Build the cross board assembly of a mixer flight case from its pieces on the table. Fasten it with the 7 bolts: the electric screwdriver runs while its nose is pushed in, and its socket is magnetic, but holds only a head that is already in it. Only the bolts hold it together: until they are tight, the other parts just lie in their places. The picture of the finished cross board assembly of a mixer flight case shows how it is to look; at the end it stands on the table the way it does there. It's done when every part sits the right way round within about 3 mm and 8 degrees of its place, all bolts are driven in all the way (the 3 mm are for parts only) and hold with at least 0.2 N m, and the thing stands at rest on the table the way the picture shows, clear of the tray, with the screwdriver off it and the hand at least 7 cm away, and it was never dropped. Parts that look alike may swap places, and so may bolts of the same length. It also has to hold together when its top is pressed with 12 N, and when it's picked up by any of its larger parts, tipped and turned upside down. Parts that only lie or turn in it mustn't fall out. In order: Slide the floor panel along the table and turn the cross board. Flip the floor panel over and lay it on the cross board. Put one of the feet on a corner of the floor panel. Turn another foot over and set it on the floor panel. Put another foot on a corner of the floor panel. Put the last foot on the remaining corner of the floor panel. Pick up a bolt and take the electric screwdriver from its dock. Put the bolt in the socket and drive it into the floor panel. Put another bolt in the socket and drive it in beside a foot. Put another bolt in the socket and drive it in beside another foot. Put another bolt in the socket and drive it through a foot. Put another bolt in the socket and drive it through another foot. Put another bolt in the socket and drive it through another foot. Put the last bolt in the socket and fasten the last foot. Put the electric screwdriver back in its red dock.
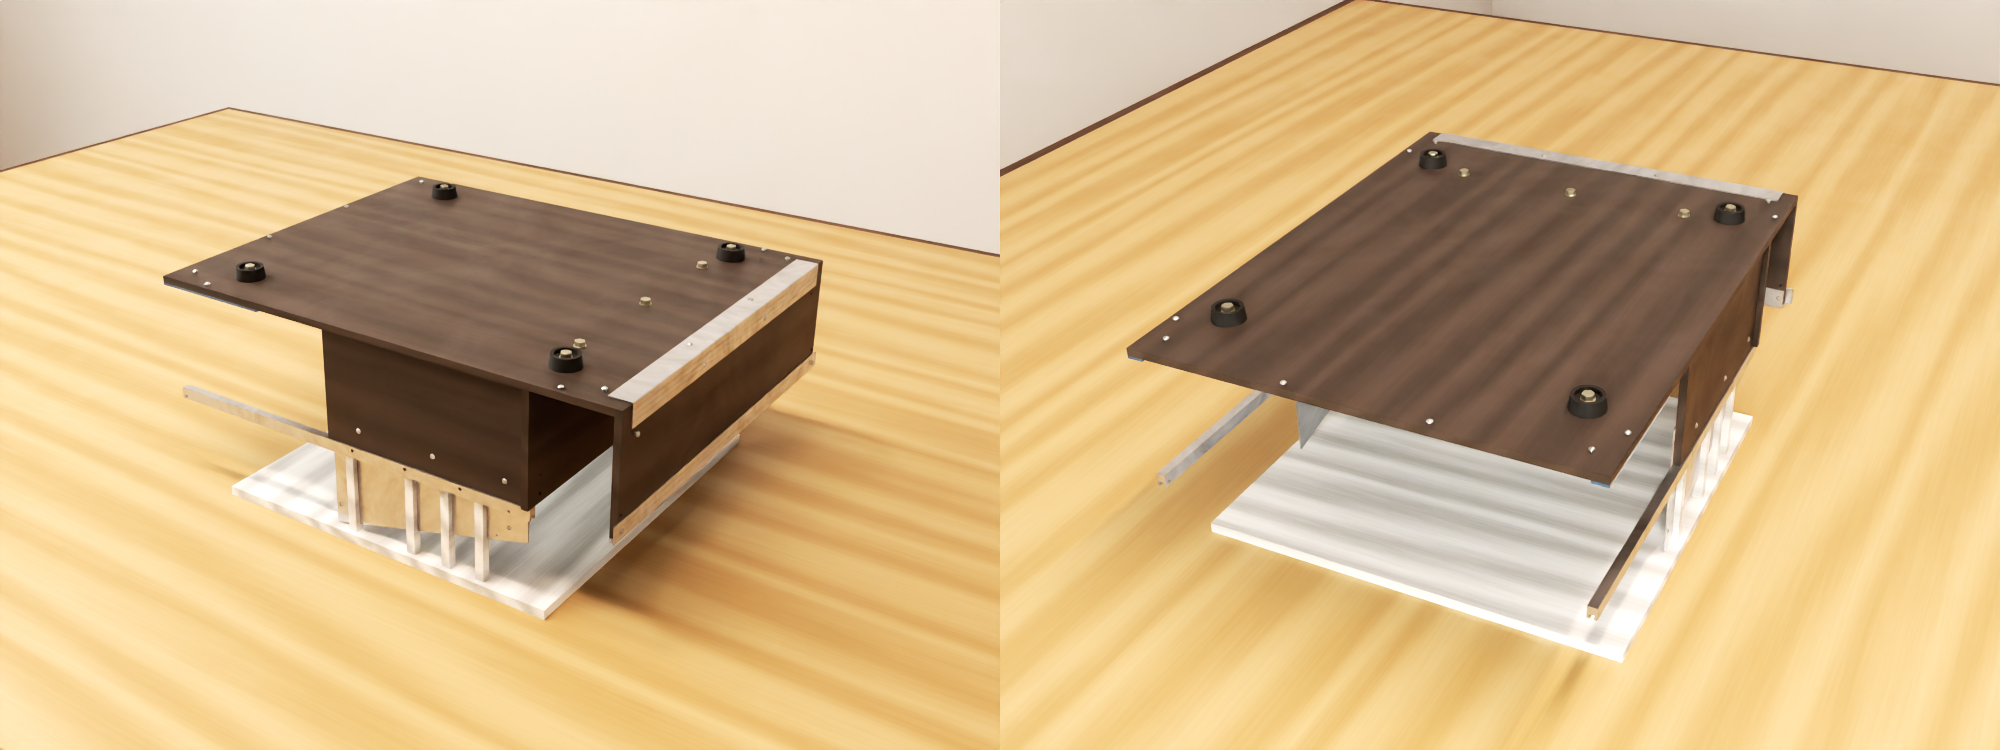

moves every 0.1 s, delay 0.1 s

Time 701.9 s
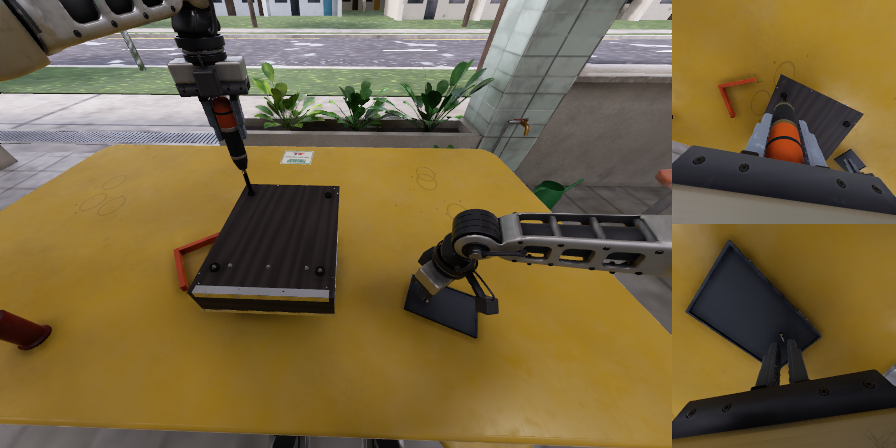C545 R548618312493599508417499445011e613540278 L446550363500600501599500517034e416507298 E500545

R501507500
L500504500
hold
R500501500500500500489
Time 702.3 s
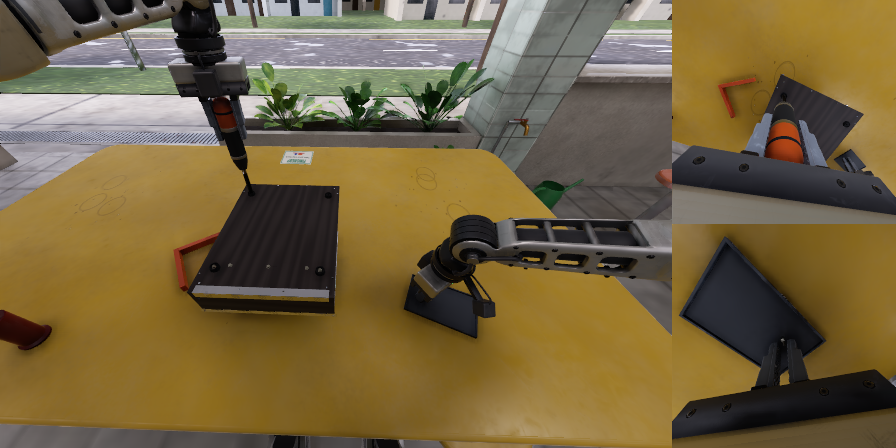C545 R549620312493599508417499445011e613541278 L446550363500600501599500517034e416507298 E500545

hold
hold
hold
hold
